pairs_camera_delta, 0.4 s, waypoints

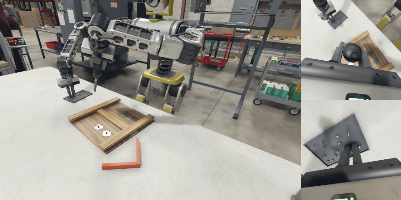R -488 -28 972, -4 87 49, -69 33 -64, 9. L -222 -148 664, -31 37 88, 95 20 26, 36. Base. Camera 481, 4 -87 -48

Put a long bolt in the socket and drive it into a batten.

R: position x=-1 y=+2 z=+2 rotation rx=+0.0 ry=+0.5 rz=+0.3 grip=-9 | L: position x=+0 y=-1 z=-1 rotation rx=+0.1 ry=+0.0 rz=+0.1 grip=-10 | base forward=+0 left=+0 turn_left=+0.0
